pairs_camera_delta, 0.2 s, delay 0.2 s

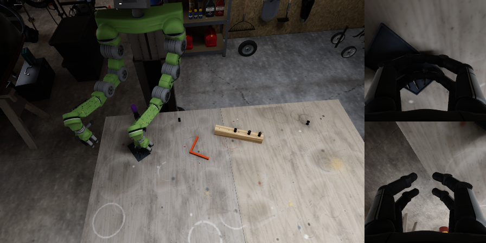R -566 134 1369, 6 58 81, 89 34 -31, 28, tips 18 -22 147, 18 22 147, -18 22 147, -18 -22 147. L -242 180 1462, 9 51 85, 97 15 -20, 0, tips 18 7 130, 18 -5 130, -18 -8 130, -18 7 130. Base. Camera 1286, -7 -58 -81

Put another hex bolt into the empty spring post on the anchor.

R: position x=+0 y=+0 z=+0 thumb thumb_x=+0 thumb_y=+0 thumb_z=+0 index index_x=+0 index_y=+0 index_z=+0 middle middle_x=+0 middle_y=+0 middle_z=+0 ring ring_x=+0 ring_y=+0 ring_z=+0 | L: position x=+12 y=-28 z=-35 rotation rx=+1.6 ry=-3.2 rz=-4.4 thumb thumb_x=+0 thumb_y=-1 thumb_z=-1 index index_x=+0 index_y=+4 index_z=-2 middle middle_x=+0 middle_y=+5 middle_z=-3 ring ring_x=+0 ring_y=-5 ring_z=-3
